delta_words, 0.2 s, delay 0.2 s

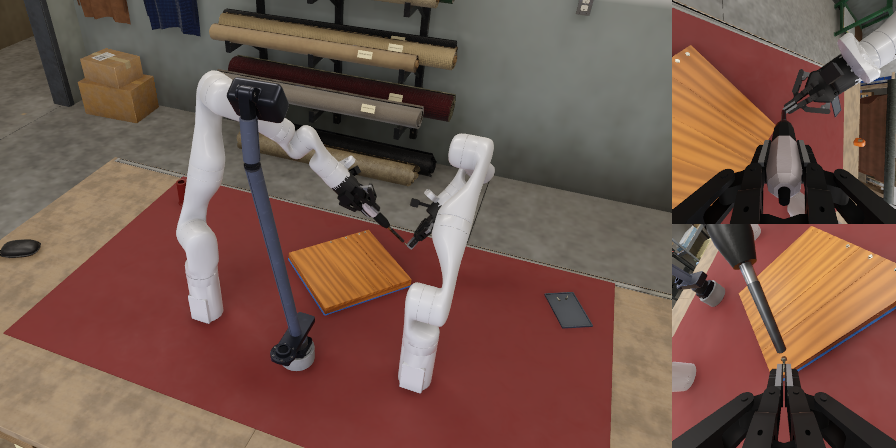R 270 1187 1488, -62 71 -33, 4 45 89, 1. L 121 1060 1491, 67 74 -2, 70 -65 -29, 29. Camera 2074, 1 60 80, 100 -1 0

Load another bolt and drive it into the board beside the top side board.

R left 1 up 1 near 1 tipaway 0 close 1 L up 1 tipaway 0 close 14
